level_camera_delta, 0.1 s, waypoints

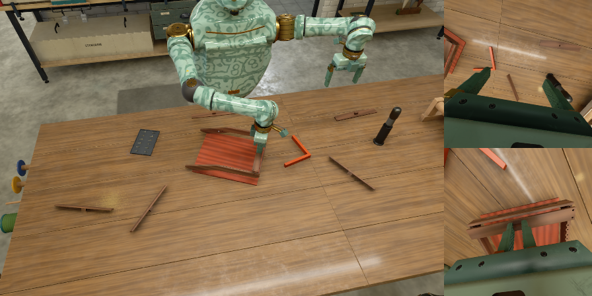R 158 970 814, 0 100 0, -25 0 -97, 17. L 474 767 988, 0 100 0, 98 0 19, 110. Base. Camera 1068, 0 77 64, 100 0 0

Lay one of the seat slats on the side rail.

R500502500500499499483 L500500500 B500501500
